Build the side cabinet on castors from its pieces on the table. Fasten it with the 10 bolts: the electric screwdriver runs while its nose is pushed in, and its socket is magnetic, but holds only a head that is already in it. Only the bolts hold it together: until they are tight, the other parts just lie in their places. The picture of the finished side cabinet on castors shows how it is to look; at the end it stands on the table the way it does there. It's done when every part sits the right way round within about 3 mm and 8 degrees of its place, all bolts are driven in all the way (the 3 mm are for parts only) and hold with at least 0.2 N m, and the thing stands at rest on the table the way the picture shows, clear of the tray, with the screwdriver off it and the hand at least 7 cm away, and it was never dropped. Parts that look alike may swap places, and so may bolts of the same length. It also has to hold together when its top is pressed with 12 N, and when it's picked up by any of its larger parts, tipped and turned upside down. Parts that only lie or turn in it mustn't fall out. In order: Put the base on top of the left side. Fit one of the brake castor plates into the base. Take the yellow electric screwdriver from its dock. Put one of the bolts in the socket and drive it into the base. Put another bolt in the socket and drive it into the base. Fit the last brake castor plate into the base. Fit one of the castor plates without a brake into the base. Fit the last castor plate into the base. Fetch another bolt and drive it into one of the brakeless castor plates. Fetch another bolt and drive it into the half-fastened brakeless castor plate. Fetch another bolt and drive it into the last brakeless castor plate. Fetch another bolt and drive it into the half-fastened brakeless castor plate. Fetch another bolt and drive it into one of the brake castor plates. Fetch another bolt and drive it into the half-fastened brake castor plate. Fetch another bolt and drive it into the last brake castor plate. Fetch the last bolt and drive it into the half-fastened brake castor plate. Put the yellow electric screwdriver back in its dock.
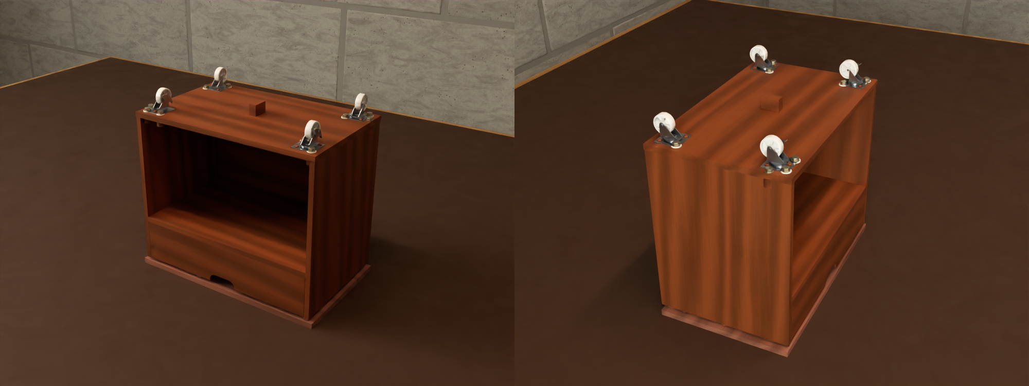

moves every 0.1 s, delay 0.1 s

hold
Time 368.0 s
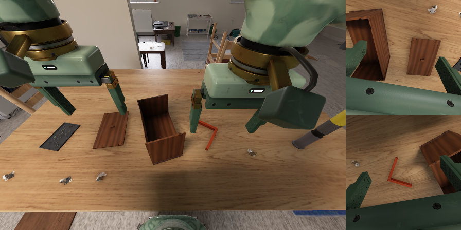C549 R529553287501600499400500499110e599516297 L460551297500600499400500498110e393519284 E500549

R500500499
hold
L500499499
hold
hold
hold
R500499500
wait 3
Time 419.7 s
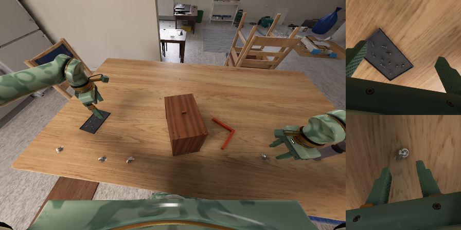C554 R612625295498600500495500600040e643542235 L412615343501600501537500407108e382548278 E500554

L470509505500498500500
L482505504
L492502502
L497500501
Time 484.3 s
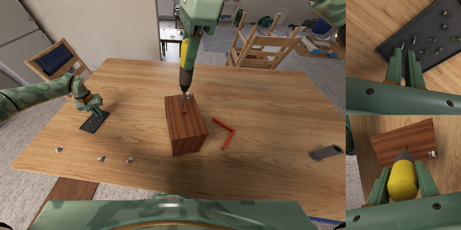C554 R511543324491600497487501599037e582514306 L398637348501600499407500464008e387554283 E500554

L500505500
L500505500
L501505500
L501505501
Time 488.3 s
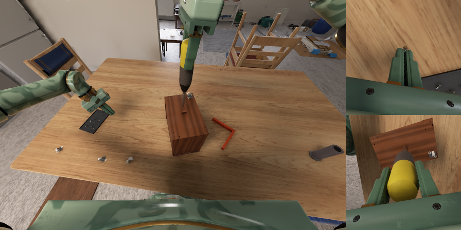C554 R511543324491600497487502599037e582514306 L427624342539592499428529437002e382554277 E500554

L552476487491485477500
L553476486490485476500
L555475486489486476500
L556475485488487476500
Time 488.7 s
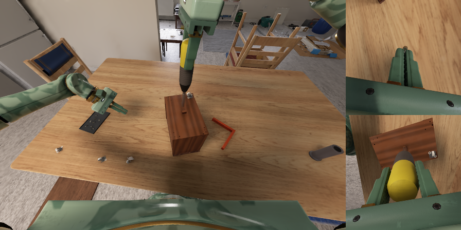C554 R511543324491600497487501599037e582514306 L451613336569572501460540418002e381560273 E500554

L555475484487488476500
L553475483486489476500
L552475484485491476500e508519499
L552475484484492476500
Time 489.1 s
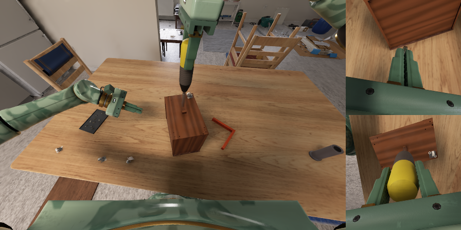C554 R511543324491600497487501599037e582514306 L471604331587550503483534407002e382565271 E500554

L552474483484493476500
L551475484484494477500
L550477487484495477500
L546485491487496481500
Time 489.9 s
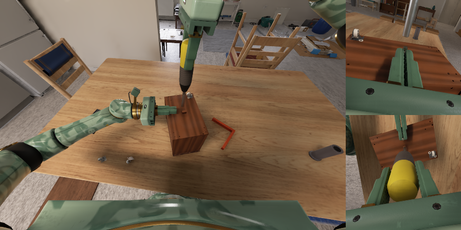C554 R511543324491600497487501599037e582514306 L508591323600502506506501400002e398586274 E500554

L505502499
hold
hold
hold
hold
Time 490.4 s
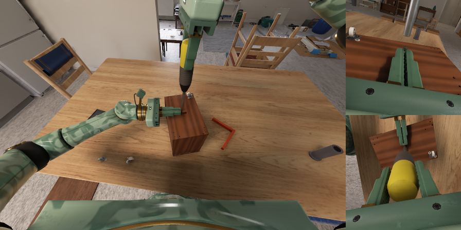C554 R511543324491600497487501599037e582514306 L511592323600502507507501400002e400587275 E500554

L499501500
L499503500
L499504500
L500503499
L500499499
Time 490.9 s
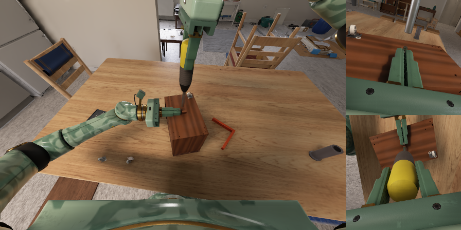C554 R511543324491600497487501599037e582514306 L511593324600502507507501400002e400588274 E500554

hold
hold
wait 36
R498501499
R494505499
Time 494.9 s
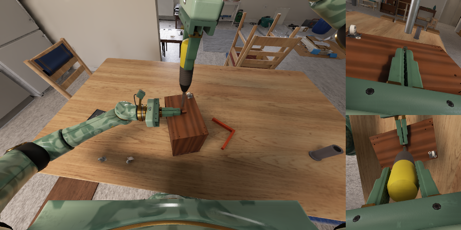C554 R511543324491600497487501599037e582514306 L511593324600502507507501400002e400588274 E500554

R492507499
R493507499
R496505499
R499503499
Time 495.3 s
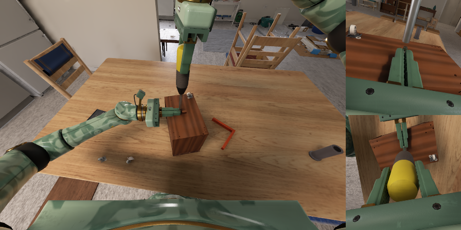C554 R509546324491600497487502599037e580516307 L511593324600502507507501400002e400587274 E500554

R501502499
R501502500
R501502500
R500503500
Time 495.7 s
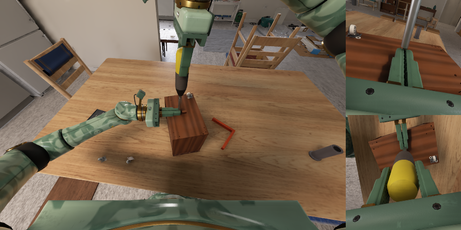C554 R508548324490599497486501599037e580517307 L511594324600503507507501400002e400587274 E500554

R500504499
R501505499
R501505499
R500504499
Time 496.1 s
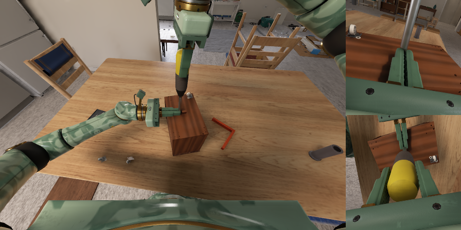C554 R509549324491600497486501599037e580518307 L511594324600503507507501400002e400587275 E500554

hold
hold
R500501501
R500499500
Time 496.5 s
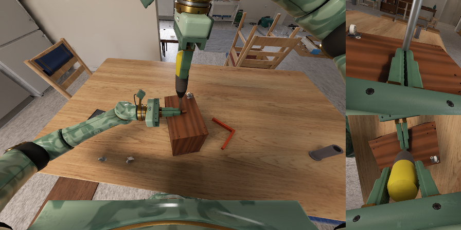C554 R509549324491600497486502599037e580518307 L511594324600503507507501400002e400587275 E500554

R500499500 L500499500500500499506
hold
hold
hold
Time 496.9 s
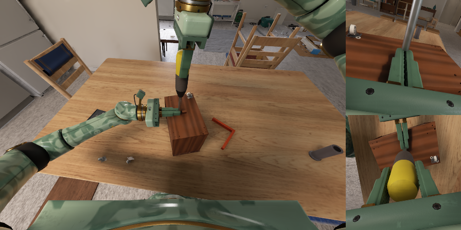C554 R508549324491600497486502599037e580518307 L511594324600502507507501400002e400587274 E500554

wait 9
L500499500500500499514
L500499500500500499508
hold
L501500499
R500497499
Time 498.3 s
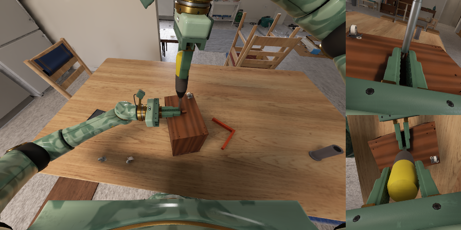C554 R509550324491600497487502599037e580518307 L511593324600502507507500400011e400588274 E500554

R500494499
R500489501
R498481505
R494478512 L500501499
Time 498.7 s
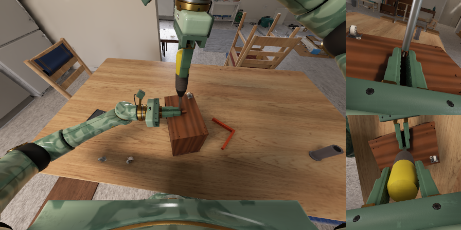C554 R508547325491600497487502599037e579516307 L511593324600501507507500400010e400588274 E500554

R487485524
R482494536
R480499541
R481499540
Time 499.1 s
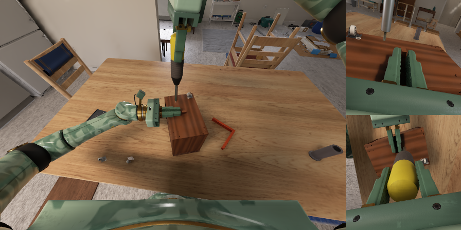C554 R504542334491600496486502599037e571512306 L511593324600501507507501400010e401588274 E500554

R485503532
R490508523
R495510511
R498508502
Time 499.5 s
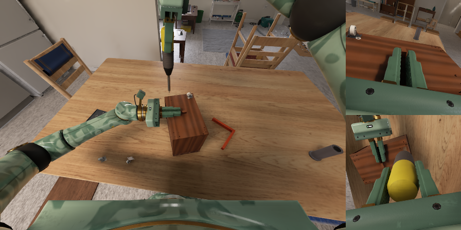C554 R497544348491600497487502599037e558511306 L511593324600501507507501400010e401588274 E500554

R500504498
hold
hold
hold
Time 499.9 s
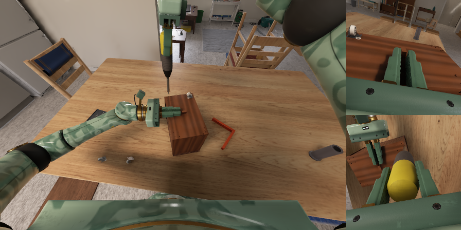C554 R497547348490600497487501599037e558513307 L511593324600501507506501400010e400588274 E500554

hold
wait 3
R500500499
R500502498
R500504498
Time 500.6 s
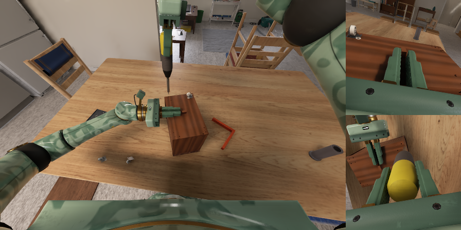C554 R497547348491600498487501599037e558513307 L511593324600501507506501400010e400588274 E500554

R500504499
R500503499
R500501499
R500500499
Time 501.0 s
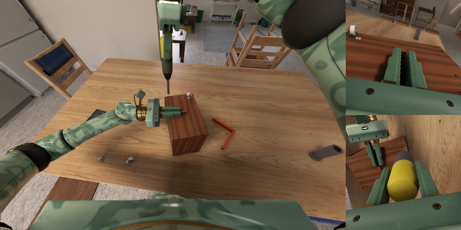C554 R497549348491600497487501599037e559514307 L511593324600501507506501400010e401588274 E500554

R500500499
R500500498
R500501498
R500501499
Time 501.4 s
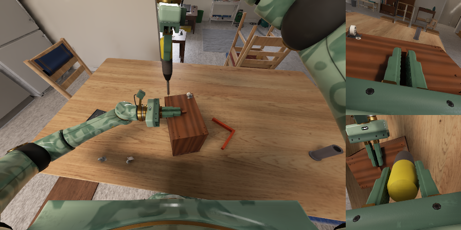C554 R497550347491600497487501599037e559515308 L511593324600501507507501400010e400588274 E500554

hold
R500500499
R500501499
R500498500 L500499499
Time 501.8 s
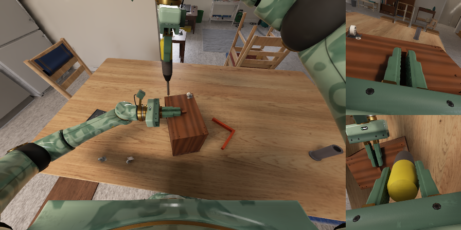C554 R497551348491600498487501599037e559515308 L511593324600501507507501400010e400588274 E500554

R500498500
hold
hold
hold
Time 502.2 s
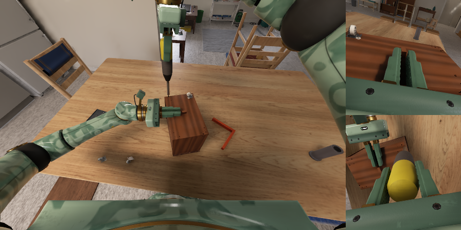C554 R497551348491600497487501599037e559515307 L511593324600501507507500400010e400588274 E500554

L500500500
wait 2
R501497499
R501496499
hold
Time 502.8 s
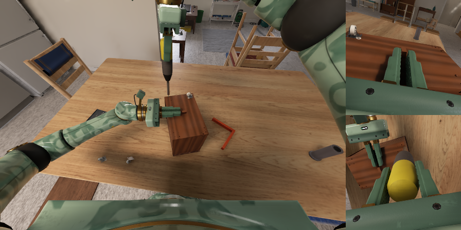C554 R497551348491600497487501599037e559515308 L511593324600501507507500400010e400588274 E500554

R501497499
hold
R501498499
R501499499
hold
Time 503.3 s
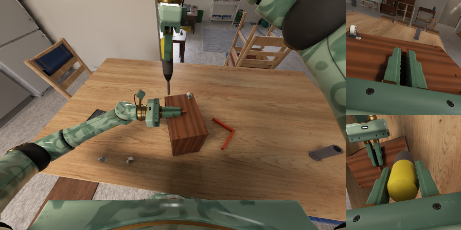C554 R497550348491600497487501599037e559515307 L511593324600501507507500400010e400588274 E500554

R500499499
R500499498
R500500499
R500500499
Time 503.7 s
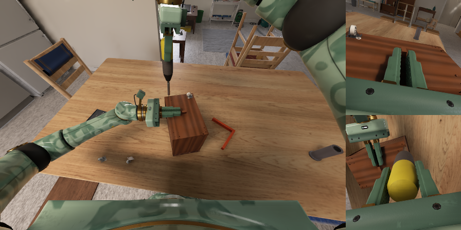C554 R497551347491600497487501599037e560515308 L511593324600501507507500400010e400588274 E500554

R500501499
R499501499
R500501500
R500503500
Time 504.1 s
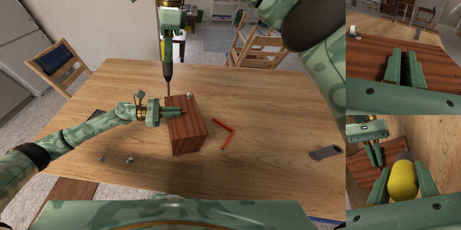C554 R497552347490600497487501599037e560515308 L511593324600501507507500400010e400588274 E500554

hold
R500500499
R500498499
hold
hold
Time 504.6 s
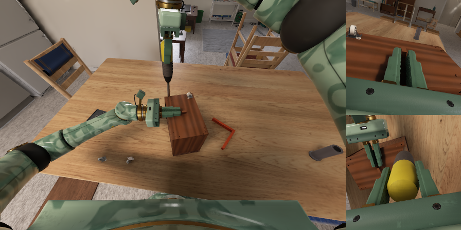C554 R497552348491600497487501599037e560516308 L511593324600501507507500400010e400588274 E500554

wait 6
R501499499
R500500499
R498501499
R497501499
R498501498
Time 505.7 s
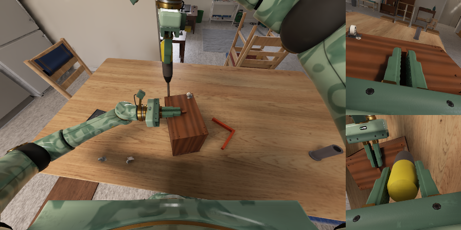C554 R497553348491600498487501599037e560516308 L511593324600501507507500400010e400588274 E500554

R501501497
R503501498
R504500501
R502500503
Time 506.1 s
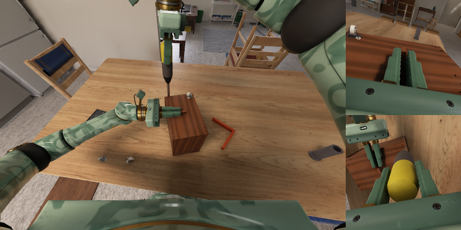C554 R497553347490599498486500599037e561516308 L511593324600501507507500400010e400588274 E500554

R499500503
R497500501
R497500499
R499500497
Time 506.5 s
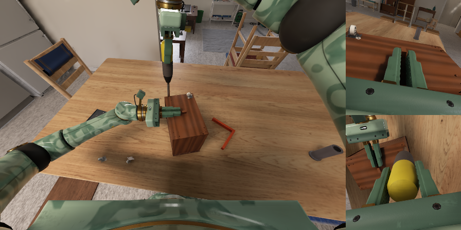C554 R497553348491600497487502599037e559516308 L511593324600501507507500400010e400588274 E500554

R501500498
R502500500
R501500501
R501500501
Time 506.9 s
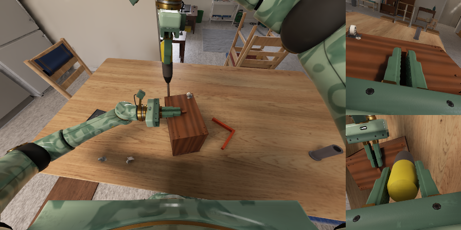C554 R497553347490600498487501599037e560516308 L511593324600501507507500400010e400588274 E500554

R500501501
R500502500
R500503500
hold
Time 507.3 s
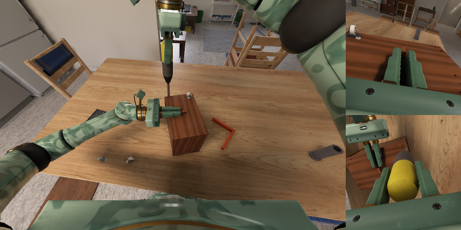C554 R497553348490599497487502599037e560516308 L511593324600501507507500400010e400588274 E500554

hold
hold
hold
hold
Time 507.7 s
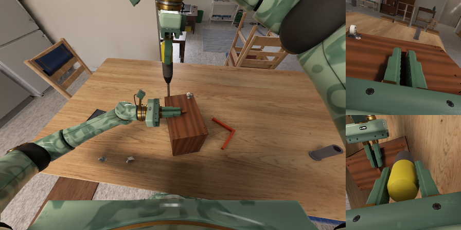C554 R497553348490599497487502599037e560516308 L511593324600501507507500400010e400588274 E500554

R500502500
hold
hold
hold
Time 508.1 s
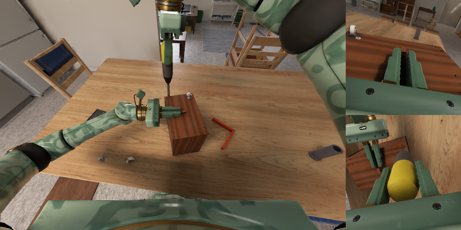C554 R497554348490599497487502599037e560517308 L511593324600501507507500400010e400588274 E500554

R500502499
hold
hold
hold
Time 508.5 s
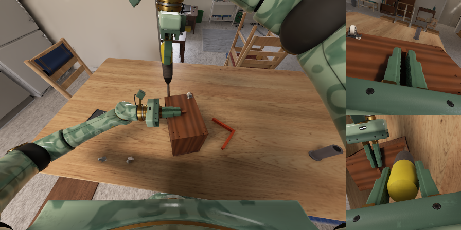C554 R497554347490600498487501599037e560517308 L511593324600501507507500400010e400588274 E500554

hold
hold
R500502500
hold
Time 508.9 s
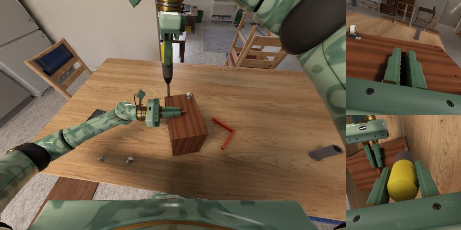C554 R497554347490600497487501599037e560517308 L511593324600501507507500400010e400588274 E500554

hold
hold
hold
hold
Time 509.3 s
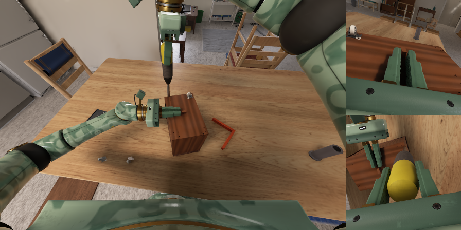C554 R497554348490600497487501599037e560517308 L511593324600501507507500400010e400588274 E500554

hold
hold
R501501500
hold
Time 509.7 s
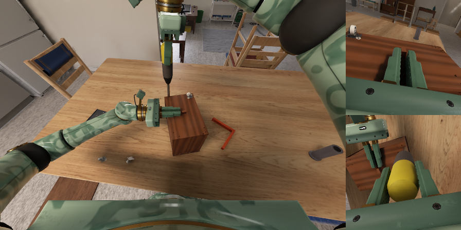C554 R497554348490600497487501599037e560517308 L511593324600501507507500400010e400588274 E500554

R500501499
R500501499
hold
hold
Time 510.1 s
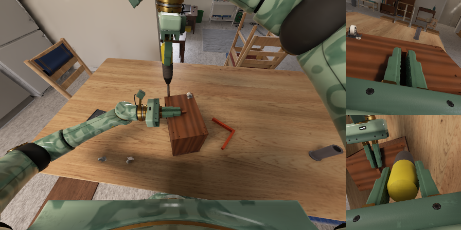C554 R497554347490600497487501599037e561517308 L511593324600501507507500400010e400588274 E500554

hold
R500502500
hold
hold
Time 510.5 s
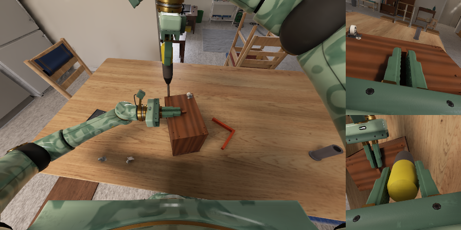C554 R497554348490599497487501599037e561517308 L511593324600501507507500400010e400588274 E500554

hold
hold
hold
hold
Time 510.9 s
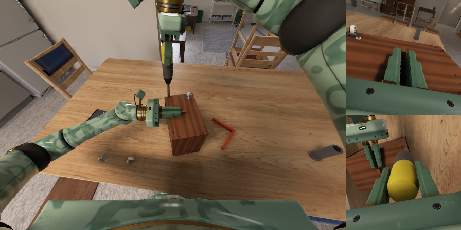C554 R497554348490599497487501599037e560517308 L511593324600501507507500400010e400588274 E500554

hold
hold
R500502500
hold
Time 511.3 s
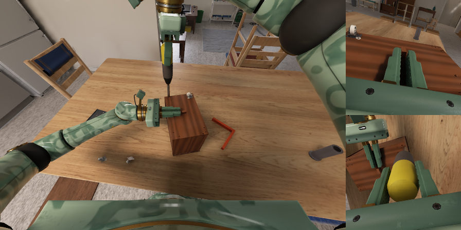C554 R497554348490600497487501599037e560517308 L511593324600501507507500400010e400588274 E500554

hold
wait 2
R501502499
hold
hold
